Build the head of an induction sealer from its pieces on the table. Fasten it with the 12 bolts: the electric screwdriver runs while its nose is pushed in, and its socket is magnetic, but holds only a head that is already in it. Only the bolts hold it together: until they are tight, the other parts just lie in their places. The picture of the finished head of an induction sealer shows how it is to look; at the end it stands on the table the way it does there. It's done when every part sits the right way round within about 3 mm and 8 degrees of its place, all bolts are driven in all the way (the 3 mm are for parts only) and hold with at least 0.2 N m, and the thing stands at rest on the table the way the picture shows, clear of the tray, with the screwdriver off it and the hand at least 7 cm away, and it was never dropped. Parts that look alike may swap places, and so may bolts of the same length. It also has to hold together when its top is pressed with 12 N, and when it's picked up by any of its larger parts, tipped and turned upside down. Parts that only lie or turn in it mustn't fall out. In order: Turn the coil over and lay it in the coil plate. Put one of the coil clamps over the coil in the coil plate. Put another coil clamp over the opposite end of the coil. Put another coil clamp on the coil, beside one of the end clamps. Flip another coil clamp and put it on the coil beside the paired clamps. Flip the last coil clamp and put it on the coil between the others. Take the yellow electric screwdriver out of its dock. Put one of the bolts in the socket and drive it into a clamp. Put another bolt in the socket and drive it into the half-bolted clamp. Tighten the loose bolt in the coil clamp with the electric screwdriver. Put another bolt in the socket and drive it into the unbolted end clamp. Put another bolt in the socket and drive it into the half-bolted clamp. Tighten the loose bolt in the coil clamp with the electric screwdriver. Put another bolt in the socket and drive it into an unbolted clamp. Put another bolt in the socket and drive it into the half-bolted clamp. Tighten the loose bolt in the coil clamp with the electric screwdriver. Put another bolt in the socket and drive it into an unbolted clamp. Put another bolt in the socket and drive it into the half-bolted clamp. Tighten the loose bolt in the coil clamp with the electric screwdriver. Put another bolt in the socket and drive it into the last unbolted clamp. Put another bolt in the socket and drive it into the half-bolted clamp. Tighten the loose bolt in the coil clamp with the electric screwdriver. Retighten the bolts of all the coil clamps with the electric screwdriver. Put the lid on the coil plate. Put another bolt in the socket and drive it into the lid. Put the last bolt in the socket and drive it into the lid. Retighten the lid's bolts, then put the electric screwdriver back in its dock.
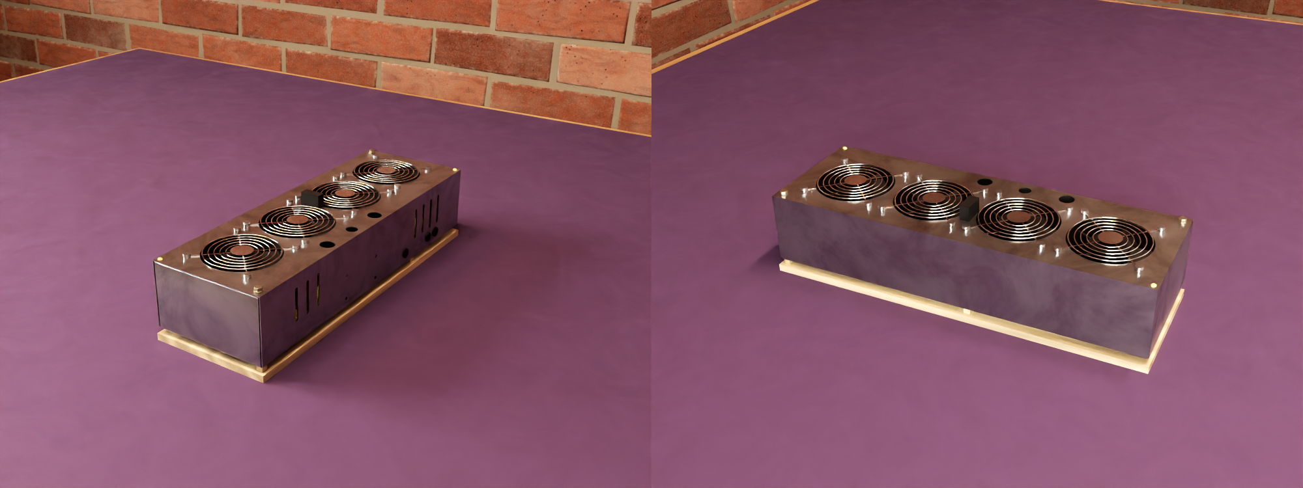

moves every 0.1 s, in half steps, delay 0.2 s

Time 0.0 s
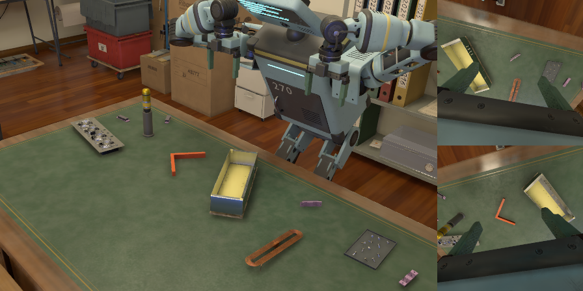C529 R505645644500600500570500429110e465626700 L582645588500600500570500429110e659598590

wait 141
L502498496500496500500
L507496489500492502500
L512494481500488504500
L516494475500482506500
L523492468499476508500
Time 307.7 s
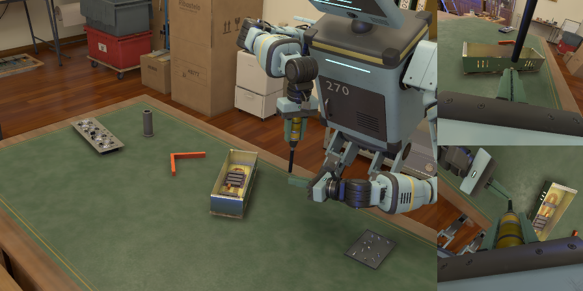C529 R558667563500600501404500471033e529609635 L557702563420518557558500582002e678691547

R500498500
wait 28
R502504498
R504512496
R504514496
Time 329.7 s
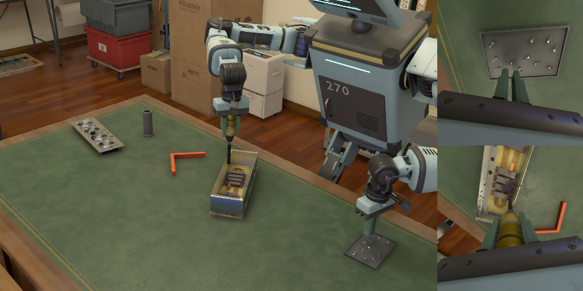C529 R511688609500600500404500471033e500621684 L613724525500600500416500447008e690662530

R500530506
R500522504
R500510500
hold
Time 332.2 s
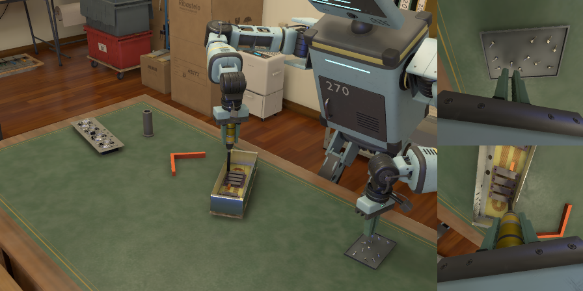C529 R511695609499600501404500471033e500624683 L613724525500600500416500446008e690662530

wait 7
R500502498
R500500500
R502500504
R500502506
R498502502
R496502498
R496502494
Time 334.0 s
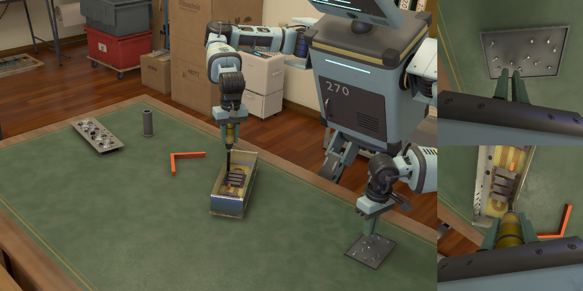C529 R511695608500600501404500471033e500624682 L613724525500600500416500446008e690662530

R506498502
R504498506
R501498508
R498498504
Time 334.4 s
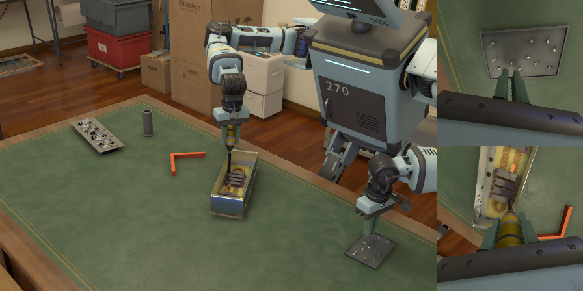C529 R512695608500600500404500471033e500625682 L613724525500600500416500446008e690662530

R496498500
R498500498
R500502498
hold
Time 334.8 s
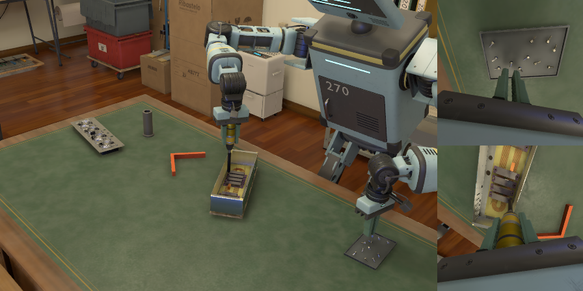C529 R512695608500600500404500471033e500625683 L613724525500600500416500446008e690662530

R500500500
hold
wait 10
R498500500
R498502500
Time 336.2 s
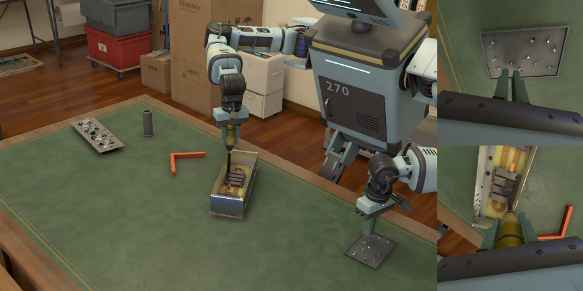C529 R512696608500600500404500471033e500625682 L613724525500600500416500446008e690662530

R500502502
hold
R502502502
R502502500
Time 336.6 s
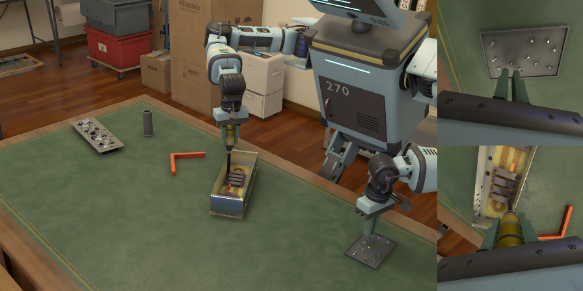C529 R511696608500600500404500471033e500625682 L613724525500600500416500446008e690662530

R500502498
R502502500
R502502502
R500502502
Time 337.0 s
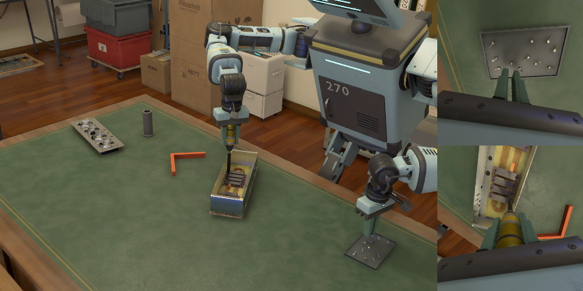C529 R512696608500600500404500471033e500625682 L613724525500600500416500446008e690662530

R498502500
hold
hold
hold
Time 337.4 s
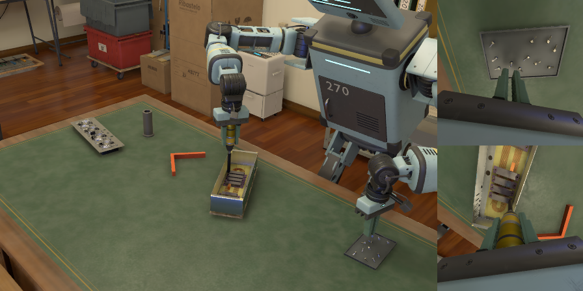C529 R512696608500600500404500471033e500625683 L613724525500600500416500447008e690662530

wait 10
R498502500
R496502498
R496502500
R496502502
R498500504
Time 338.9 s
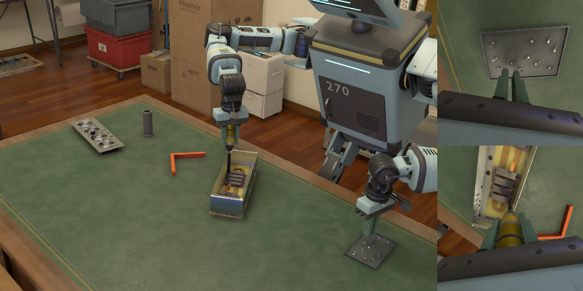C529 R511696608501600501404501471033e500625682 L613724525500600500416500446008e690662530

R502500504
R504500502
R504500500
R504500498
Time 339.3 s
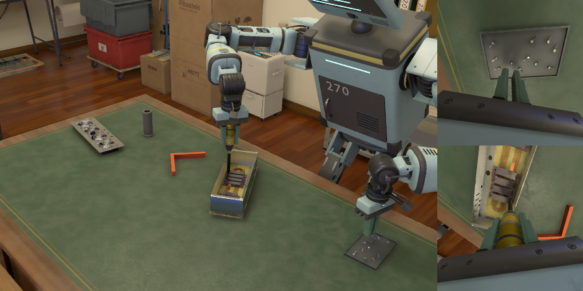C529 R512696609500600499404500471033e500625683 L613724525500600500416500446008e690662530

R502500496
R500500496
R498500496
R496500498
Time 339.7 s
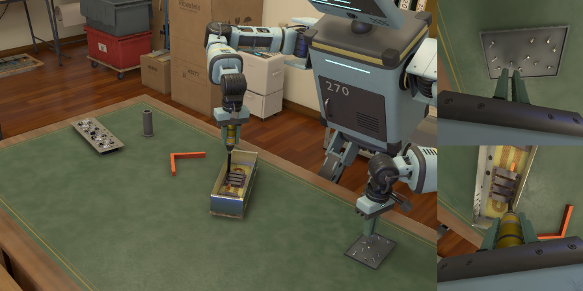C529 R512696608499600500404499471033e500625682 L613724525500600500416500447008e690662530

R496500500
hold
R500500502
hold
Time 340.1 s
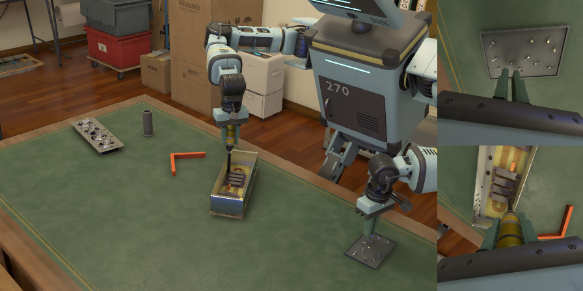C529 R511696608500600501404501471033e500625682 L613724525500600500416500446008e690662530

hold
R500500500
hold
hold
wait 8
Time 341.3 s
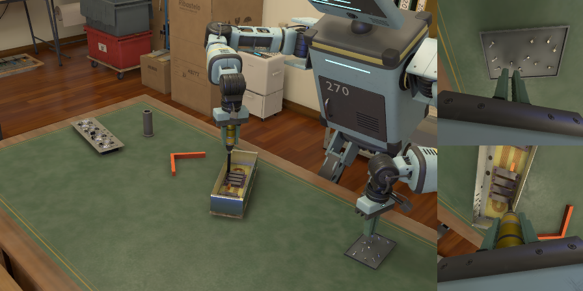C529 R512696608500600500404500471033e500625683 L613724525500600500416500446008e690662530

hold
R500502500e502494498
R500506500
R500508500
R498510500
R498508500
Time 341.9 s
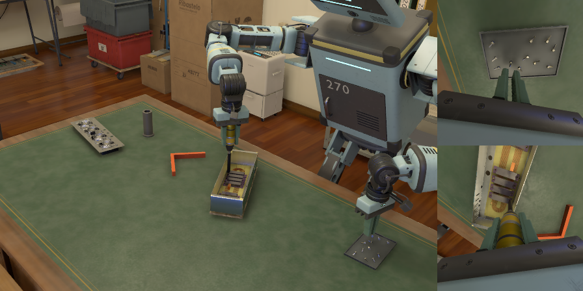C529 R512697608500600500404500471033e500625682 L613724525500600500415500447008e690661530

hold
hold
hold
hold
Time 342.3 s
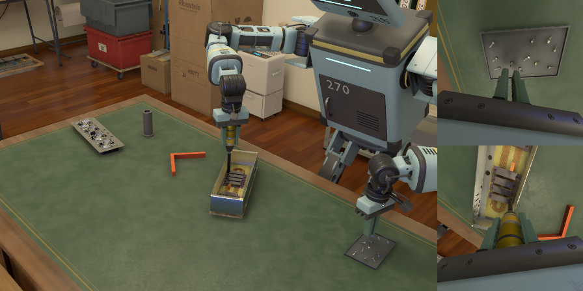C529 R512697608500600501404500471033e500625682 L613724525500600500416500447008e690661530

hold
hold
hold
hold
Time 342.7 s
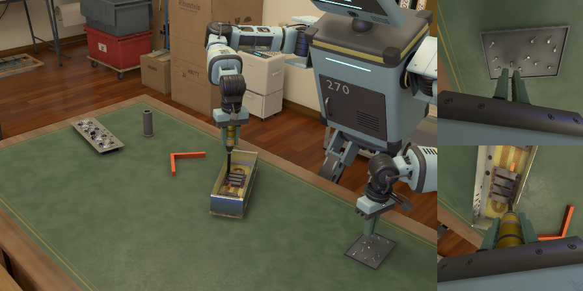C529 R512697608500600501404500471033e500625682 L613724525500600500416500447008e690661530

hold
hold
hold
hold
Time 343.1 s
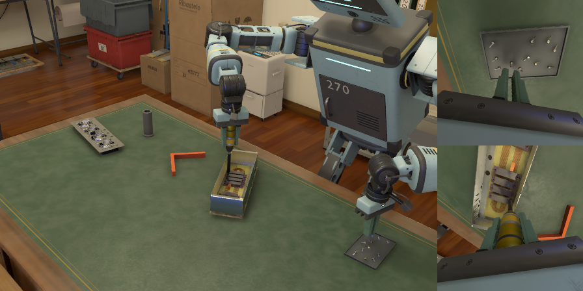C529 R512697608500600501404500471033e500625682 L613724525500600500416500446008e690661530

R500500500
R500498500
hold
hold
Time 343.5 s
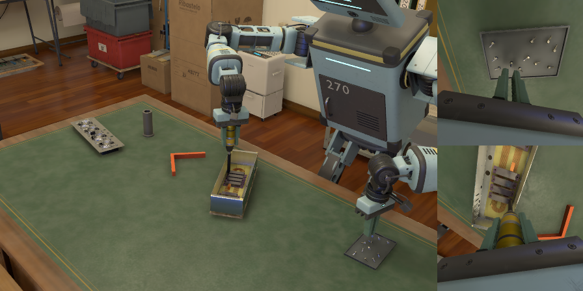C529 R512697608500600501404500471033e500625682 L613724525500600500416500446008e690661530

hold
hold
hold
hold
hold
R500500500
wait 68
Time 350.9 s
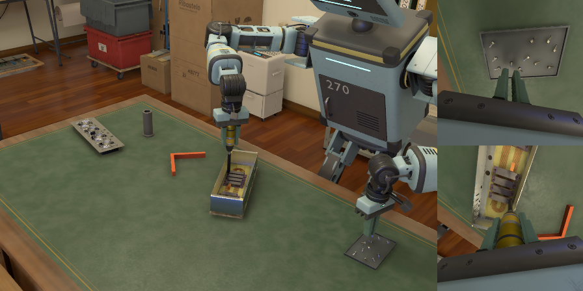C529 R512697608500600500404500471033e500625682 L613724525500600500416500446008e690661530

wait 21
R500494500 L500512500
R500486500 L500526498500498500500
R498474498 L502530500
R500462500 L502524500500498500503
R502450500 L500514500500500500503
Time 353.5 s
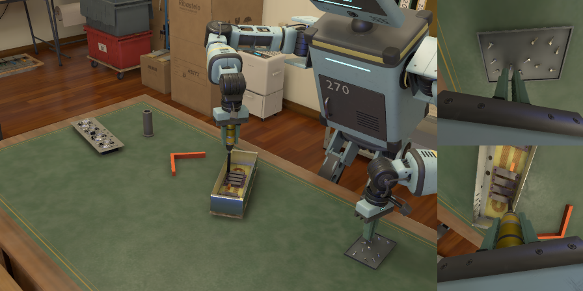C529 R511694608500600500404500471033e500624683 L613728525500600500416500446008e689663530

R502438498 L500504500500500500497
R500442498 L502500498
R498456500 L504500494
R500474502 L504502494
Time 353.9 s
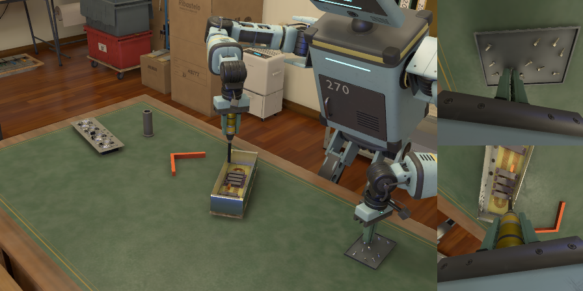C529 R511683608500600500404500471033e500619684 L613730525500600500416500446005e689663531

hold
R500498500
L500502500500500500495
hold
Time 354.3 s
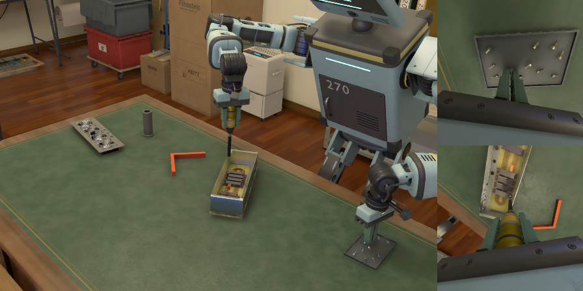C529 R511679608500600500404500471033e501618684 L614730524500600500416500445005e689663531

hold
hold
hold
hold
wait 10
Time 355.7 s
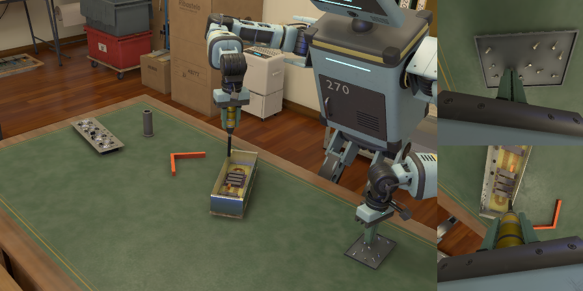C529 R511679608500600500404500471033e501618684 L614730524500600500416500445002e689663531

hold
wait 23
R506496494 L500490500
R513494487e503490486 L500474500
R530488474 L496468502502492502500
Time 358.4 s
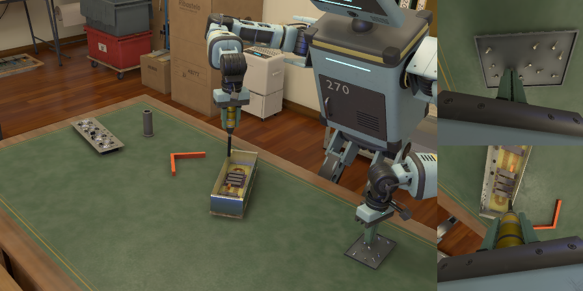C529 R512679608500600500404500471033e501618684 L614730524500600500416500445002e690663531

R547480462 L489472507506480506500e502490496
R560472445 L479476512509462511500
R569480433 L468488522515446515500
R572482429 L460492529523436518500
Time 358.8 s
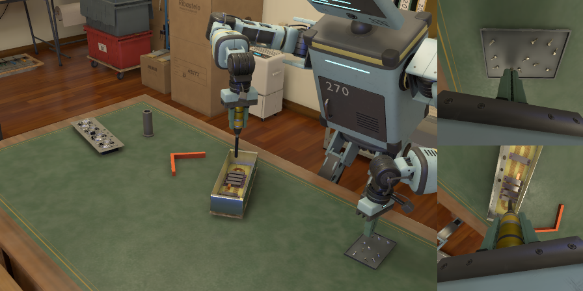C529 R521675599500600500404500471033e503614674 L611723526495600503426499433002e690661530

R572474429 L457486531527428518500
R572472431 L457486531531426514500
R574472432e548482426 L455486531535426513500
R574472432 L455486531537428511500
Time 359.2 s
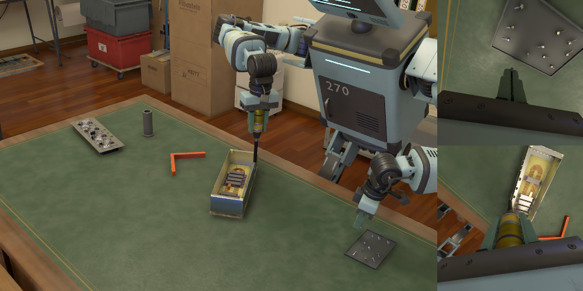C529 R536671584500600501404500471033e511612656 L602721532478596515469508405002e691665531

R573472434 L455486531541430509500
R567476441 L455488533546432508500
R558478448 L455486533548432504500
R539496463 L457484531550434502500
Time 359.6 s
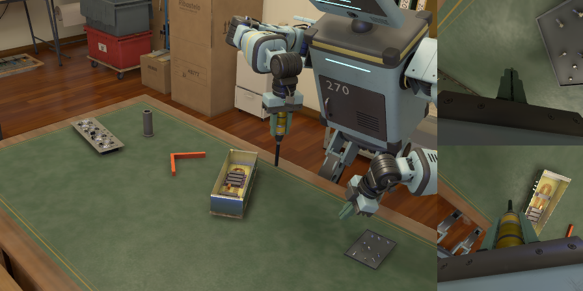C529 R551665569500600501404500471033e523609641 L592718539461588528518537409002e690669533

R522516478 L455482531554438500500e495518508
R509518491 L453482530556442498500
R502508498 L455482531558444497500
L455482531563446495500
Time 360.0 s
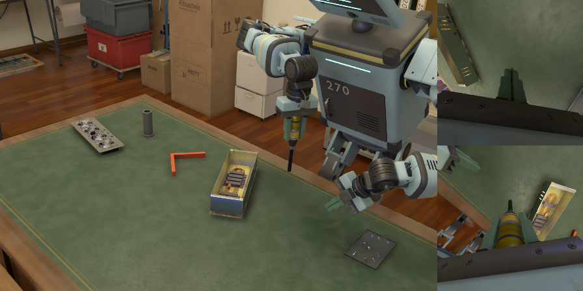C529 R557667564500600500404500471033e528611635 L583714546446575539554566448002e689673535

L455482531565448493500
L456482529567454491500
L458480527569456489500
L458480527571460487500
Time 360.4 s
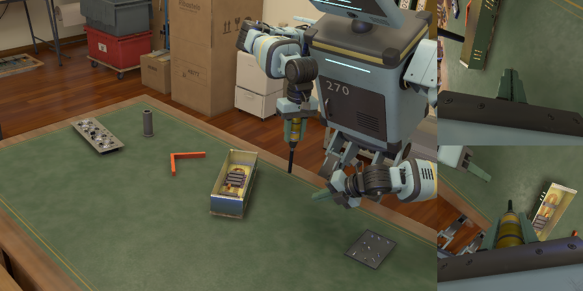C529 R557667564500600500404500471033e528611635 L573710552433557547568573507002e686680539

L460482527571464487500
L460482527573468488500e479526516
L460480529575472486500
L462482527571478486500
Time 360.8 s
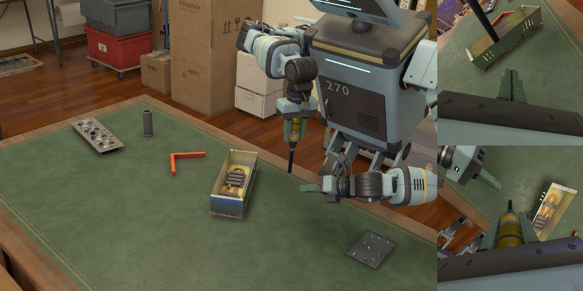C529 R557667564500600500404500471033e528611635 L564706558424537554565546560002e682686543

L468484524561482487500
L477488516545488489500
L485494509531494494500
L494498506516498497500
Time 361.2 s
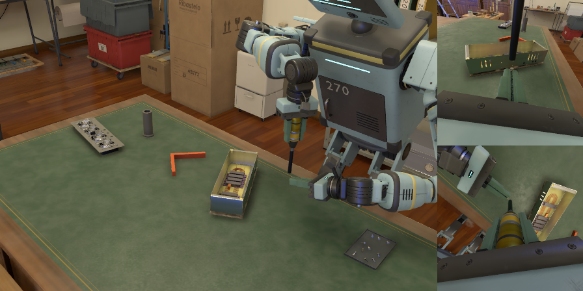C529 R557667564500600500404500471033e528611635 L558703563420522556559510580002e678690546

L500498502
hold
hold
hold
